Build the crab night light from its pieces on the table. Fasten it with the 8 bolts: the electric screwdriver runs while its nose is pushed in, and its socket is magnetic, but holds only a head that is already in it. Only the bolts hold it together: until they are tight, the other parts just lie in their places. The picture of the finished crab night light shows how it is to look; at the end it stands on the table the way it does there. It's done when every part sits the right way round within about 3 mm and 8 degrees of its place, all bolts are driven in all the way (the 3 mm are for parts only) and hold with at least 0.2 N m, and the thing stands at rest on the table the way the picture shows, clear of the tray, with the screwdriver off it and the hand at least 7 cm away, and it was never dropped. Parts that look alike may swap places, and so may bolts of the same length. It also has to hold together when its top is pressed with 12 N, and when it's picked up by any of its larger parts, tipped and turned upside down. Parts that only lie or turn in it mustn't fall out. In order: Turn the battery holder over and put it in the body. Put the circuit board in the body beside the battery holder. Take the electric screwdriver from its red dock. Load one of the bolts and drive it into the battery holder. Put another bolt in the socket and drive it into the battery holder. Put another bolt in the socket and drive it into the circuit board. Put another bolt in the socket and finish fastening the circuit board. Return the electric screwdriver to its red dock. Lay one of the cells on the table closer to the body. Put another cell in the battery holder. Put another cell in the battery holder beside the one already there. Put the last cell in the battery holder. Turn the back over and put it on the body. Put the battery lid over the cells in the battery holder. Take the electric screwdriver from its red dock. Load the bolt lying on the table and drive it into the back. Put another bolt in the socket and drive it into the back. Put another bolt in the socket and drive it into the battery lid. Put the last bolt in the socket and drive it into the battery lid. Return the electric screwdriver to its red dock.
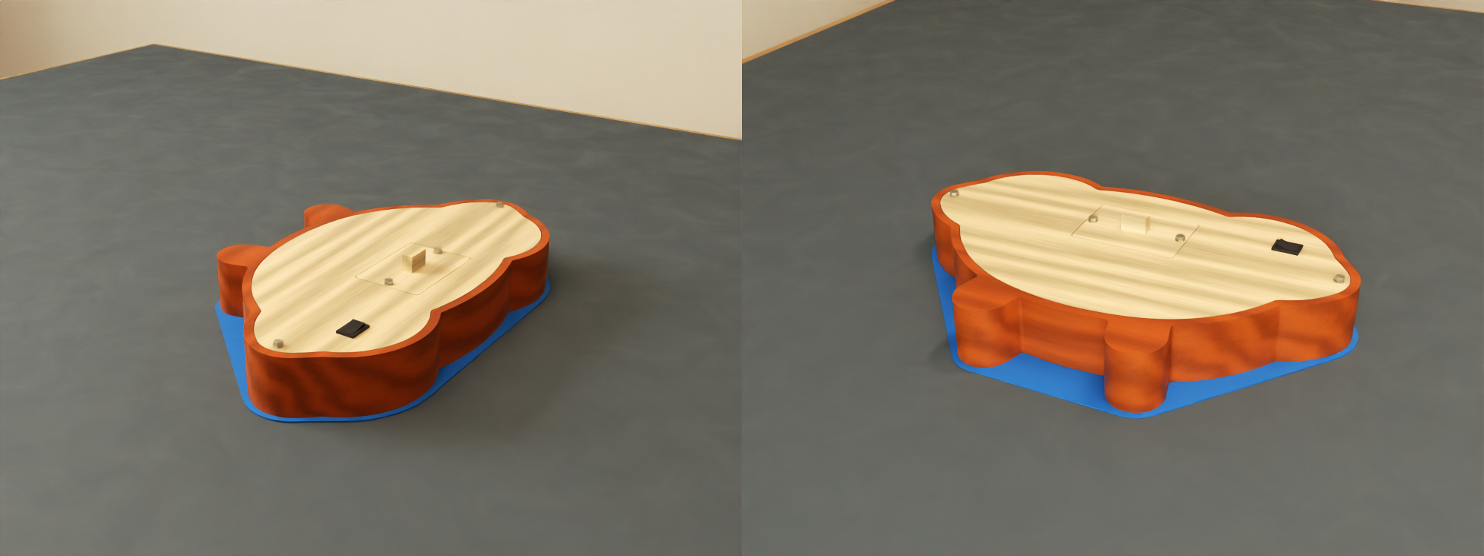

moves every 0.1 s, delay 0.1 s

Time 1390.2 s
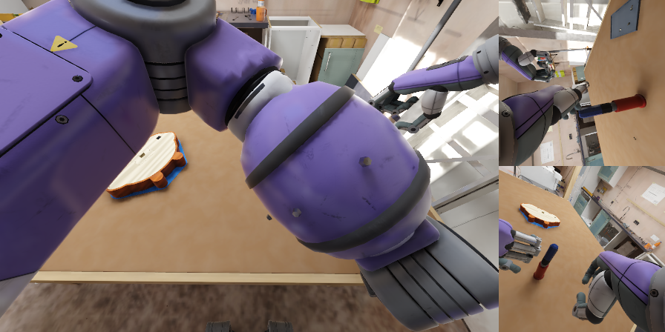C550 R572554326500600499436500577010t517529606i518565608m506543574r490541566e623520244 L529567306445549568424504435000t564404580i523420605m505416611r487422605e480512296 E500550

L517520522502509507500e498529503
L506517520502506505500e490525505
L496513521e484520507
L490511519500501501500e480518507
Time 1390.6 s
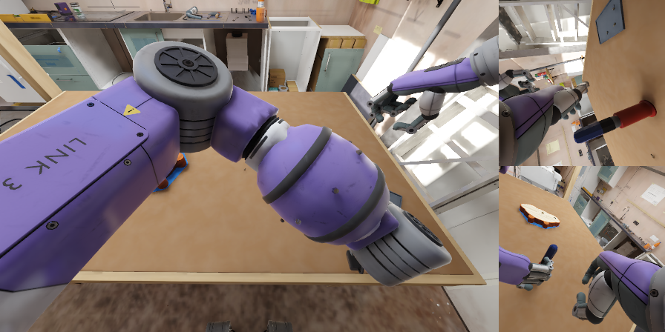C550 R577551325500600500436500577010t517529606i518565608m506543574r490541566e627516243 L542573315449540576416496445000t564404580i523420605m505416611r487422605e484523297 E500550

L491508515500501500500e481517506
L494504508
L497503503
hold
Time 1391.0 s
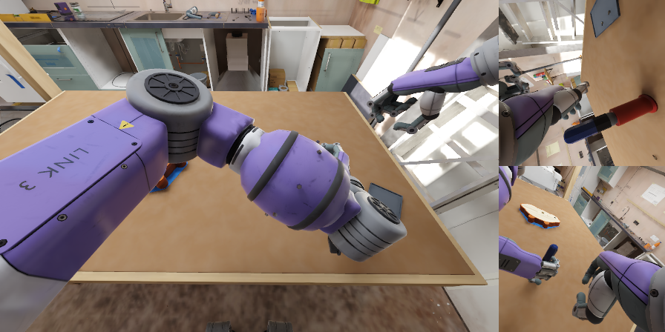C550 R572555326500600499436500576010t517529606i518565608m506543574r490541566e623520244 L534580322449540576416496446000t564404580i523420605m505416611r487422605e473533300 E500550

hold
hold
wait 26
L498501502e496505501
L494504508e489512502
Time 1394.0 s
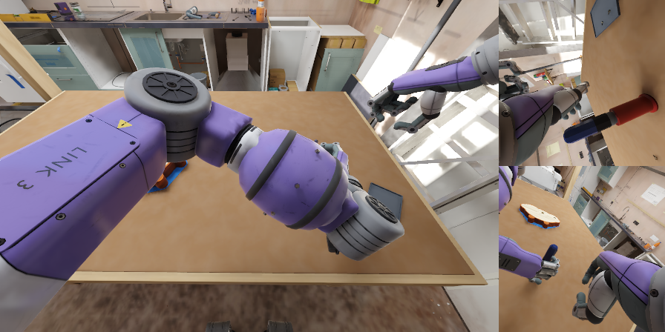C550 R572555326500600500436500576010t517529606i518565608m506543574r490541566e623520244 L534580322449540576416496446000t564404580i523420605m505416611r487422605e473532300 E500550

L491507514e483516502
L489508517e481517502
L488510519e479518502
L488511519e479518501
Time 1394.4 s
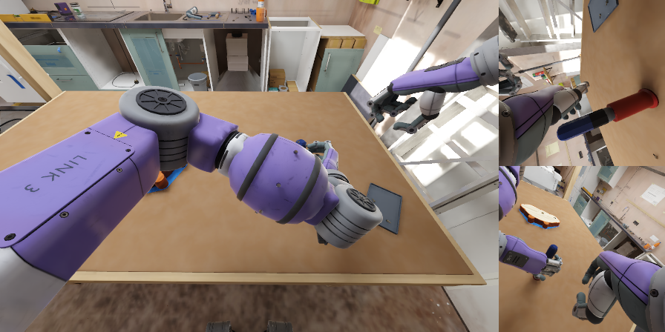C550 R576551325500600500436500577010t517529606i518565608m506543574r490541566e627516243 L535579327449540577416496446000t564404580i523420605m505416611r487422605e471535300 E500550

L489509518e481514500
L490507514
L492505510
L494503505
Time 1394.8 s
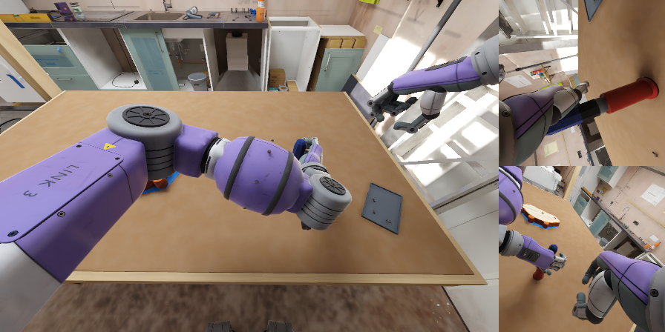C550 R572555326500600500436500576010t517529606i518565608m506543574r490541566e623520244 L526586335449540576416496446000t564404580i523420605m505416611r487422605e459544301 E500550

L494502500
L495500496
L496499496
hold
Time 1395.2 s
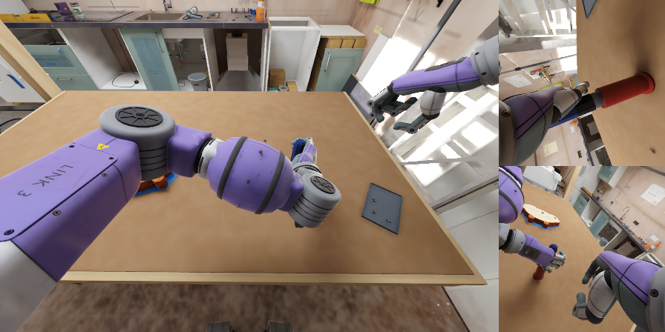C550 R572555326500600500436500576010t517529606i518565608m506543574r490541566e623520244 L523587335449540576416496446000t564404580i523420605m505416611r487422605e457545301 E500550

hold
L500500500i499506497m500507497r500507497
Li499513493m500514492r500514492
Li499513493m500514492r500513492
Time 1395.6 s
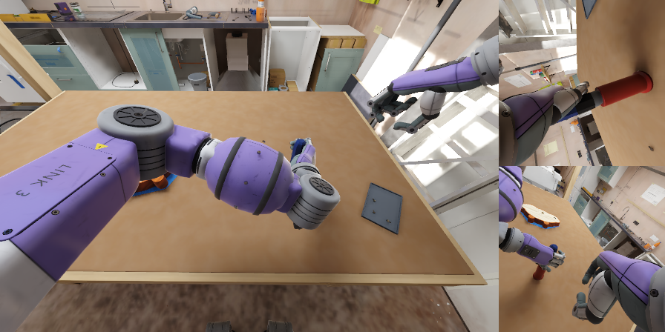C550 R572555326500600500436500576010t517529606i518565608m506543574r490541566e623520244 L522587335449540576416496446000t564404580i523423603m505420609r487426604e456545301 E500550

Li500511492m500513491r501512491
Li500509491m500511490r501510490
Li500499500m500510489r500509490
Lm500508489r500507489
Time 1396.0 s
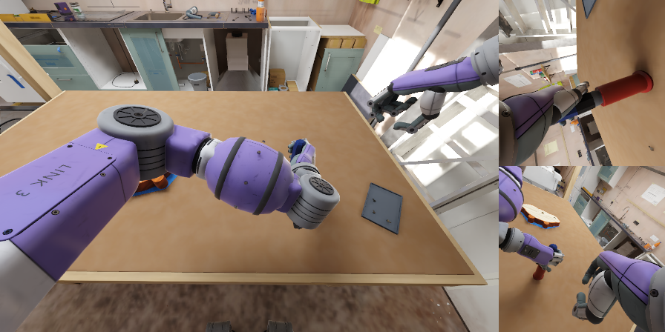C550 R572555326500600500436500576010t517529606i518565608m506543574r490541566e623520244 L522587335449539576416496446000t564404580i522436595m505437597r488442591e456545301 E500550

Lm500506489r500503496
Li500502498m501501499
Lt499500500m501501499r500501499
Lt497499500i500503497m500501498
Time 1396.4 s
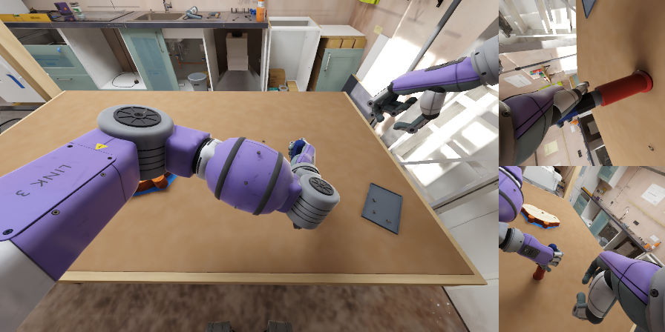C550 R572555326500600500436500576010t517529606i518565608m506543574r490541566e623520244 L522587335449539577416496446000t564404580i522434596m505443590r488446585e456545301 E500550

Lt496498500i500504497r500501498
L501500500t495498499i500504496m499502497r500501497
Lt495498499i500504496m499502496r500502497
L502500500i499504496
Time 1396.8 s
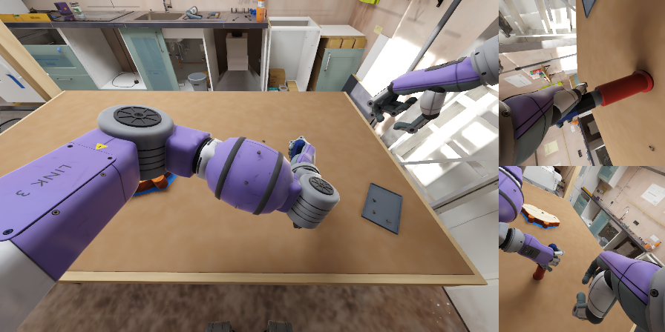C550 R572555326500600500436500576010t517529606i518565608m506543574r490541566e623520244 L522587335449539577416496446000t560402579i523436595m505444590r488447583e456545301 E500550

Lt497499500m500502497
L502501499m500502497r500501498
L502501500
Li500503497m500502497r500501498
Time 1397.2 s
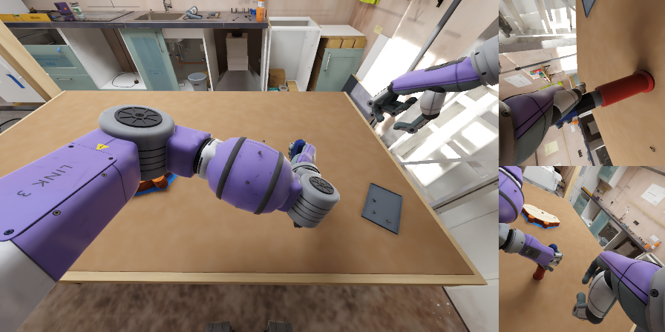C550 R572555326500600500436500576010t517529606i518565608m506543574r490541566e623520244 L523587336449539577416496446000t557401578i522438594m505446588r488449582e457545301 E500550

L502501500r500501498
L502501500m500502497
L502501500i500503497r500501498
L502501500m500502496
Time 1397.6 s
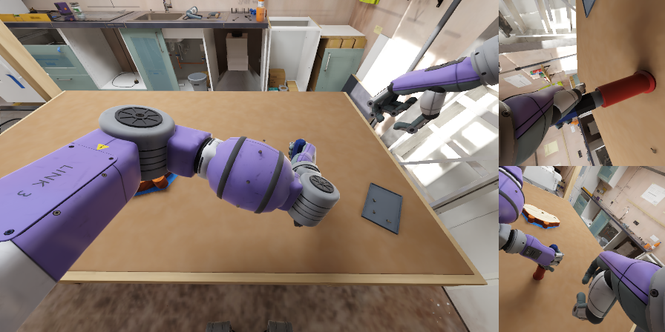C550 R572555326500600500436500576010t517529606i518565608m506543574r490541566e623520244 L523587336449539577416496446000t556401579i522440593m505448588r488450582e457545301 E500550

L502501500r500501498
L502501500i500503497
L502501500r500501498
Lm500501496
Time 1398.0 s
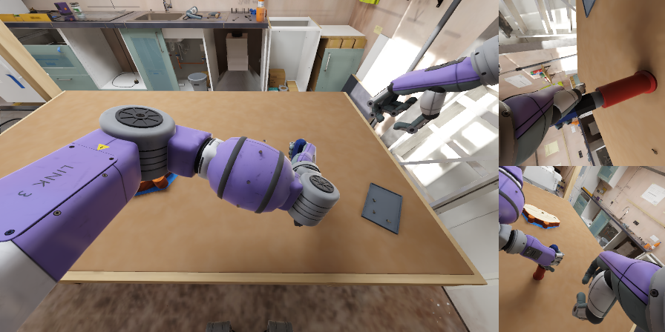C550 R572555326500600500436500576010t517529606i518565608m506543574r490541566e623520244 L523587337449539577416497446000t556401579i522442593m505449587r488451581e457545301 E500550

Li501502497r500501498
Li501502497m500501496
Lr500501497
Li500502496m500501496
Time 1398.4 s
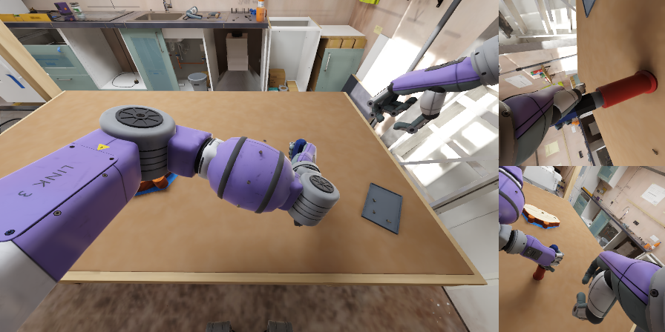C550 R572555326500600500436500576010t517529606i518565608m506543574r490541566e623520244 L524587337450539577416497446000t556401579i523443593m505450586r488452581e457545301 E500550

hold
Li499502496m500501496r500501497
hold
Lm500501496
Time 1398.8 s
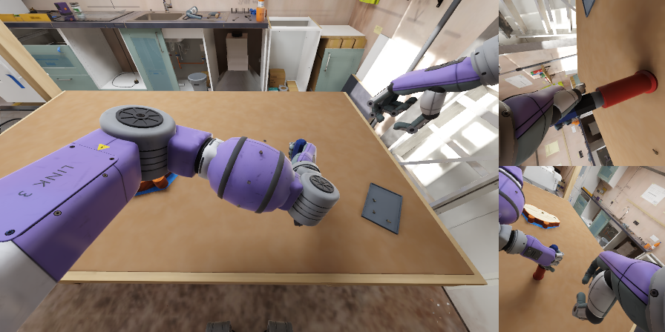C550 R572555326500600500436500576010t517529606i518565608m506543574r490541566e623520244 L523587337449539577416496446000t556401579i522443593m505451586r488453580e457545301 E500550

Li501502497m500501496r500501497
Lm500501496
hold
Li500502496m500501496r500501497
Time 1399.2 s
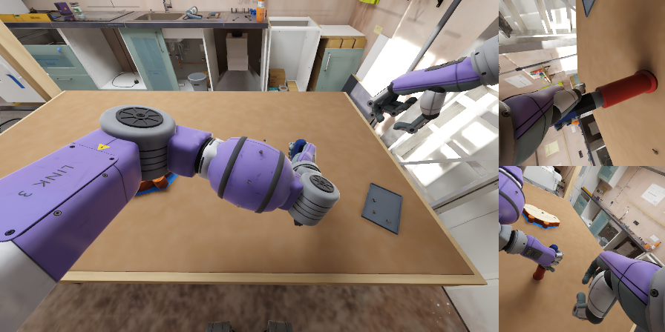C550 R572555326500600500436500576010t517529606i518565608m506543574r490541566e623520244 L523587337449539577416496446000t556401579i523444592m505452585r488454579e457545301 E500550

hold
Lt501500500i499502496m500501496
Lt504501500i499502496m500501496r500501497
Lt507503501
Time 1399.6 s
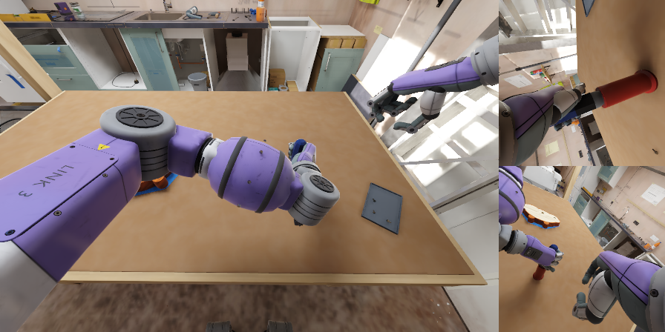C550 R572555326500600500436500576010t517529606i518565608m506543574r490541566e623520244 L523587337449539577416496446000t556401578i522445592m505452585r488455579e457545301 E500550

Lt507503501i500502496m500501496
Lr500501497
L502498499i501502496m500501496
L502491499
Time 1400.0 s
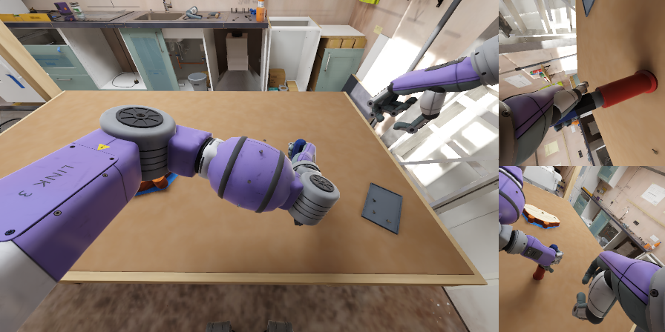C550 R572555326500600500436500576010t517529606i518565608m506543574r490541566e623520244 L523587337449539577416496446000t563403579i521446592m505453584r488456578e457545301 E500550

L502484499i501502496m500501496
L501480499i500502496m500501496r500501497
L500476499
L499470499t501501501i500502496m500501496e497482503
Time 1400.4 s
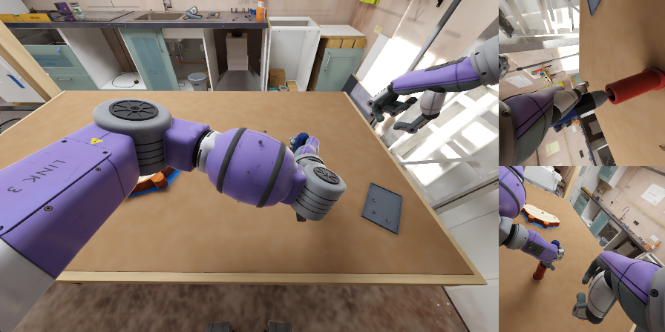C550 R572555326500600500436500576010t517529606i518565608m506543574r490541566e623520244 L524582337449539577416496446000t564403579i521447591m505455583r488457577e457542301 E500550

L500464499m500501496r500500497
L500460499i500502496r500500497
L500462499m500501495
L500463500i500502496r500500497e498479501
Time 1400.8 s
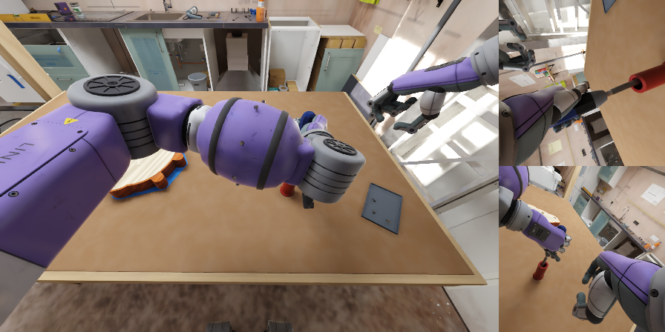C550 R572555326500600500436500576010t517529606i518565608m506543574r490541566e623520244 L523566337449539577416496446000t564404579i522449591m505456582r489458576e455534302 E500550

L500466500
L500476500i500502496r500500497
L500484500m500500495r500500497
Li500502496
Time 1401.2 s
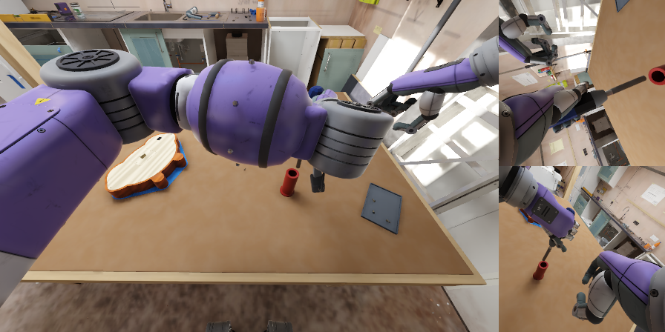C550 R576552325500600500436500577010t517529606i518565608m506543574r490541566e627516243 L527550336450539577416496447000t564404579i522450590m505457581r489459575e459523302 E500550

Lm500500495r500500497
L500500500499500500500i500502496r500500497
Lm500500495
Li500502496r500500497
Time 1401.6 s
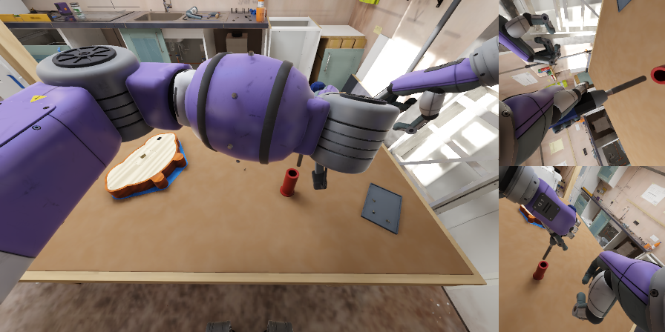C550 R576552325500600500436500577010t517529606i518565608m506543574r490541566e627516243 L527549336449540577416496447000t564404579i522451589m505458581r489460574e459523302 E500550

Lm500500495
Li500502496
Lm500500495r500500497
Li500502496
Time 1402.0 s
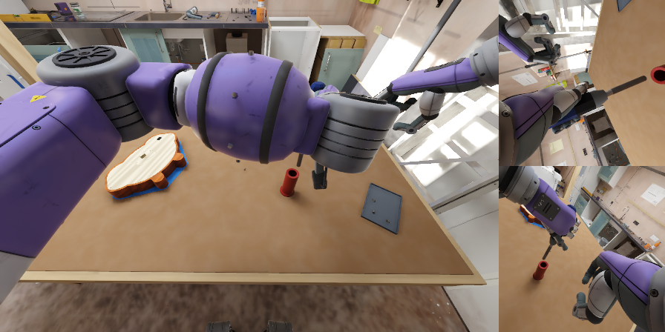C550 R576552325500600500436500577010t517529606i518565608m506543574r490541566e627516243 L527549336449540577416495447000t564404579i522452589m505459580r489461574e459523302 E500550

Lm500500495
Li500502495r499500497
Lm500500495
Lr500500497
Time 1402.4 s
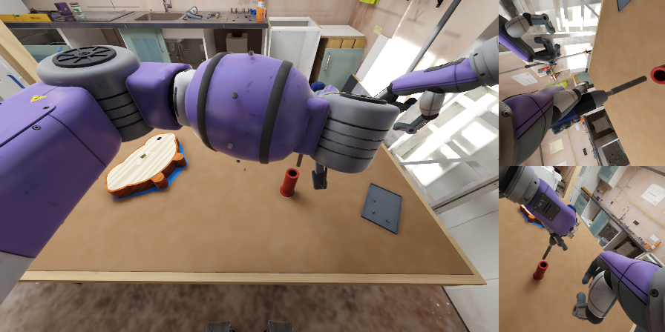C550 R576552325500600500436500577010t517529606i518565608m506543574r490541566e627516243 L527549336449540577416496447000t564404579i522454588m505460579r489462573e459523302 E500550

Lr500500497
Lm500500495
Lr500500496
hold
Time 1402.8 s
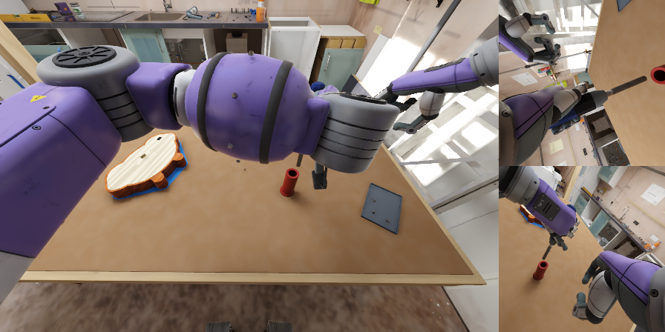C550 R576552325500600500436500577010t517529606i518565608m506543574r490541566e627516243 L527549336449540577416496447000t564403579i521454588m505460579r489463572e459523302 E500550

Li500501495
Lm500500495
Li500501495
hold
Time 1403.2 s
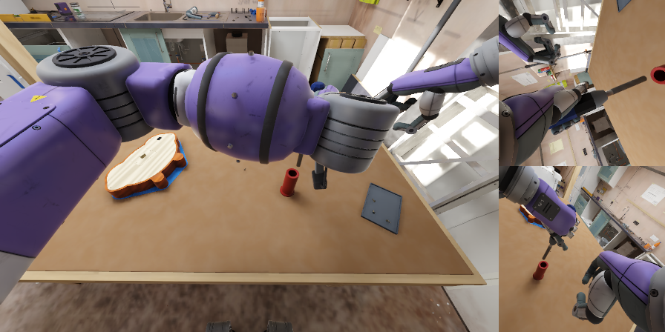C550 R576552325500600500436500577010t517529606i518565608m506543574r490541566e627516243 L527549336449540577416496447000t564404579i521455587m505461578r489463571e459523302 E500550

Li500501495r500500496
hold
Li500501495m500500495
Li500501495
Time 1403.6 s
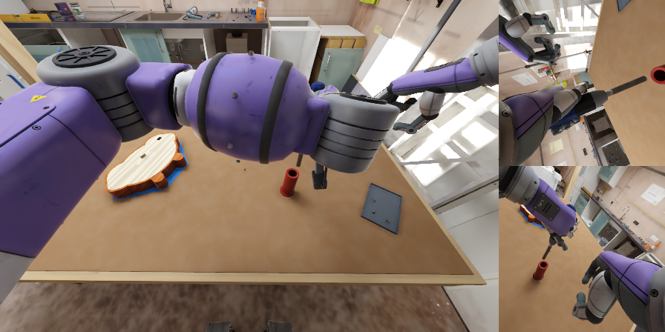C550 R576552325500600500436500577010t517529606i518565608m506543574r490541566e627516243 L527549336449540577416496447000t564403579i521455587m506461578r489464571e459523302 E500550

hold
Li500501495m500500495
hold
Li500501495
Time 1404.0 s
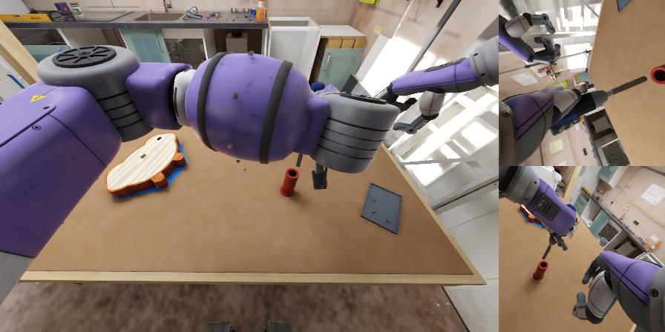C550 R576552325500600500436500577010t517529606i518565608m506543574r490541566e627516243 L527549336449540577416496447000t564403579i521456587m506462577r489464570e459523302 E500550

Lm499499495r499500496
Li500501495
hold
hold
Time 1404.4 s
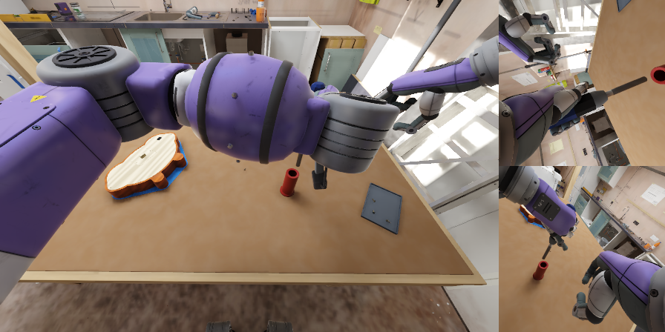C550 R576552325500600500436500577010t517529606i518565608m506543574r490541566e627516243 L527549336449540577416496447000t564403579i521456587m505462577r489465570e459523302 E500550

Li500501495r500499496
Lm500499495
hold
hold
Lm500499495
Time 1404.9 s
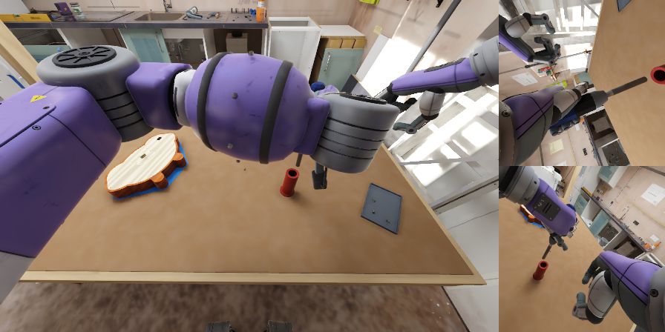C550 R576552325500600500436500577010t517529606i518565608m506543574r490541566e627516243 L527549336449540577416496447000t564403579i521457586m505463577r489465569e459523302 E500550

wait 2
Lr500499496
Li500501495
hold
Lm500499495
Lr500499496
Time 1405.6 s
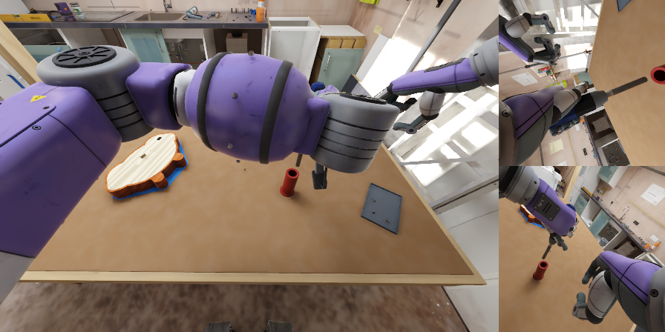C550 R576552325500600500436500577010t517529606i518565608m506543574r490541566e627516243 L527549336449540577416496447000t564403579i521457586m505463576r489465569e459523302 E500550

hold
Lm500499495
hold
hold
Li500501495
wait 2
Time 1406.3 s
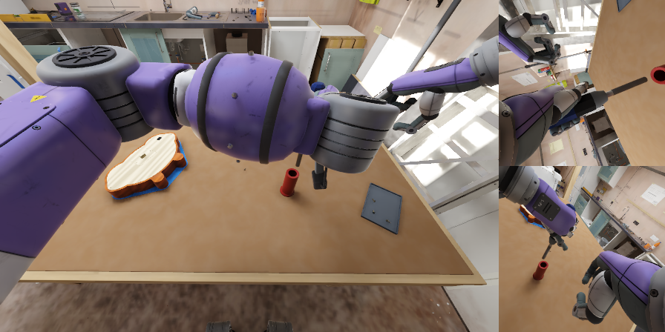C550 R576552325500600500436500577010t517529606i518565608m506543574r490541566e627516243 L527549336449540577416496447000t564403579i521458586m505463576r489465569e459523302 E500550

Li500501494m500499495
hold
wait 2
Lm500499494r499499496
hold
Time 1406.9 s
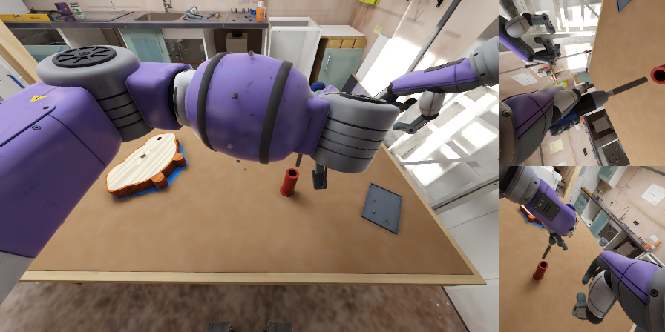C550 R576552325500600500436500577010t517529606i518565608m506543574r490541566e627516243 L527549336449540577416496447000t564403579i521458586m506464576r489466568e459523302 E500550

hold
Lr500499496
hold
hold
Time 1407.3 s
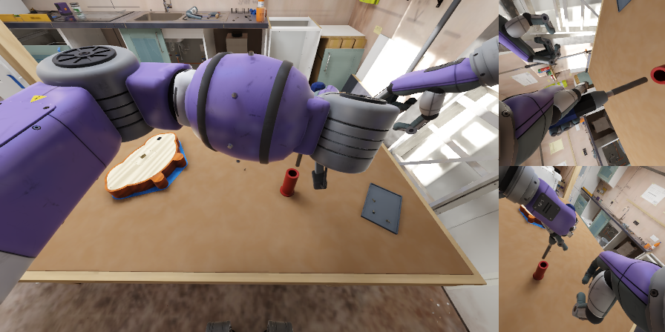C550 R576552325500600500436500577010t517529606i518565608m506543574r490541566e627516243 L527549336449540577416496447000t564403579i521458585m506464575r489466568e459523302 E500550

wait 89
R499501500t500503500i500497500 L498499500
R494506502499499501500t500502499i500498499 L492499501
R487512505499498501500t501507497i501493497m500500498r500500498 L484499503
R480518509498497501500t501512495i502489494m500500497r500500497 L474499505500500500500e474497500
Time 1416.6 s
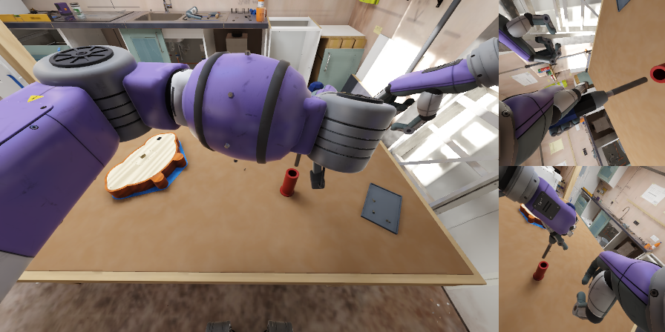C550 R575553325499600499435500576007t517531606i518563608m507543574r490541566e626516244 L526549336449540577416496447000t564403579i521458585m506464575r489466568e457523302 E500550

R474522511497496502500t502514494i503487493m500500497 L466499506
R470526511497496503500t501511496i502490496m500500497r500500497 L459498506501499500500
R468527512497495503500t501506499i501495500m500500497r500500497e489497527 L456497506e456497492
R468528513497495503500t499493503i498507505m500500504r500500504 L456499506
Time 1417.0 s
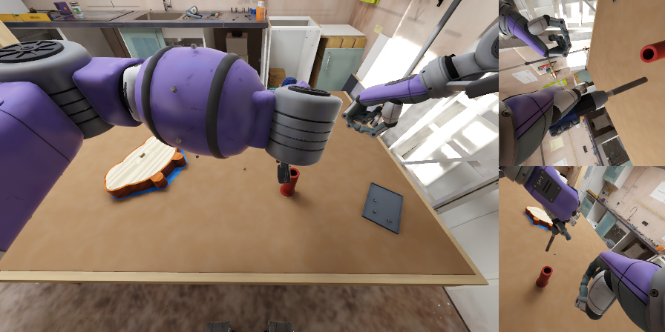C550 R561565330497600495431501573000t519541602i520553603m507543571r490541562e620519254 L508551339449539577416496446000t564403579i521458585m506464575r489466568e439525302 E500550

R467528514497495503500t499492503 L456499507500499501500
R467529513497496503500 L456500508500499501500e456499484
R468527513498496503500e482506529 L457498508
R469528513498495503500 L457497507501499500500
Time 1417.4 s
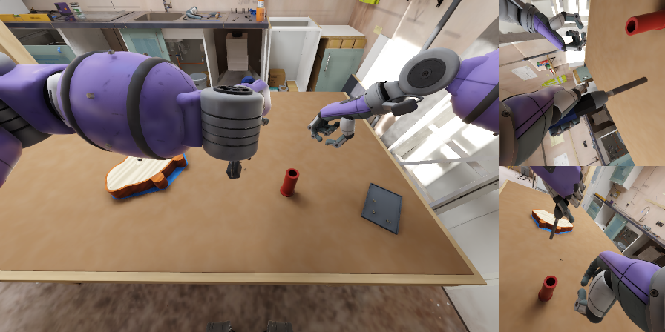C550 R552573335494599490427502568000t518536605i519559607m507543574r490540566e617517266 L495548341448537577416495446000t564403579i521458585m506464575r489466568e423521296 E500550

R469528514497495503500 L457497508e460499475
R469529514497496503500 L457498508
R468529514497496503500 L457498507500500501500
R467530514497495503500 L456499506501499501500e465500466
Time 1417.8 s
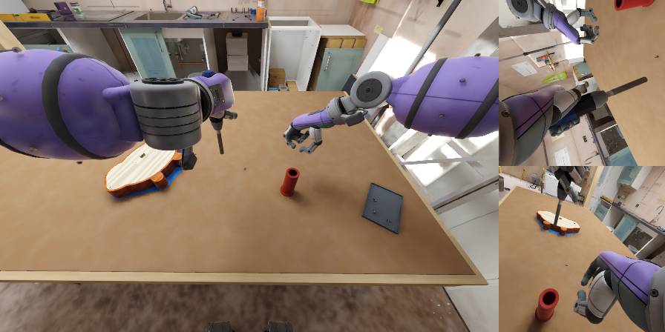C550 R533589342490598484421502562003t518534606i518560608m507543575r490541566e603525280 L470550346447536577417496445000t564403579i521459585m506464575r489466568e402524285 E500550

R467529514498495503500 L457499506i501501494
R467529513498496503500 L456500507
R469531510497496503500 L457501507500500500500
R471525510498497503500 L460497506501500500500r500499496
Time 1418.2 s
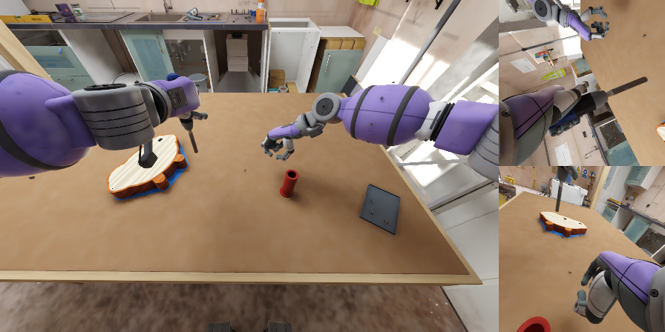C550 R524600347487597479418501557003t518534606i518560608m507543575r490541566e593533290 L457549348447535577417496444000t564403579i521459585m506464575r489466568e392524271 E500550

R474521510499498502500 L465498505501500500500m500499495
R478517509e476514511 L474499504
R481514507500499500500 L484500503e494499489
R482512506 L493499501m499499494
